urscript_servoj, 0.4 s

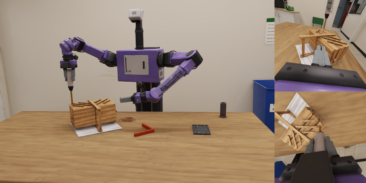R joints 130 41 52 81 -27 -105 47, 566 -275 1070, 1 0 -100, 26 -97 1, 35. L joints 104 50 43 107 59 -40 41, 505 61 938, 26 -95 -15, -97 -26 0, 2. Torso joints 730. Base. Camera 1859 765 1324, -89 -39 -21, -40 92 -4
servoj([2.2664, 0.7093, 0.9152, 1.4125, -0.4742, -1.8256, 0.8284]) # right
rq_move(159) # right
servoj([1.8114, 0.8758, 0.7493, 1.8677, 1.0354, -0.6982, 0.7108]) # left
rq_move(250) # left
set_torso([0.730])
set_base([0.000, 0.000, 0.0000])

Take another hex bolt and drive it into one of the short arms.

servoj([2.2572, 0.7122, 0.9139, 1.4153, -0.4812, -1.8128, 0.8219]) # right
rq_move(251) # right
servoj([1.8110, 0.8734, 0.7498, 1.8648, 1.0357, -0.6990, 0.7134]) # left
rq_move(255) # left
set_base([0.000, 0.000, -0.0001])
